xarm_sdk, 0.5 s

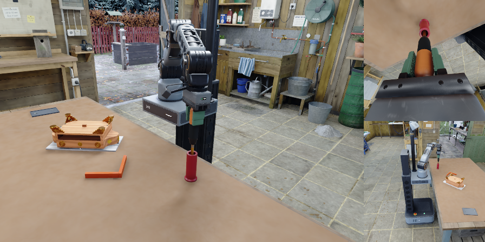R 381 477 243, 0 -2 -100, -34 -94 1, 34. Base. Camera 949 977 549, -66 -65 -39, -71 70 3
arm.set_servo_cartesian([381.3, 476.9, 242.7, 179.2, -0.6, -19.8])
arm.set_gripper_position(305)
base.move(0.0, 0.0, 0.0)

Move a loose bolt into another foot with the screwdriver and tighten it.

arm.set_servo_cartesian([387.4, 452.5, 327.5, 179.5, -0.6, -25.4])
arm.set_gripper_position(182)
base.move(0.1, 0.0, 0.0)
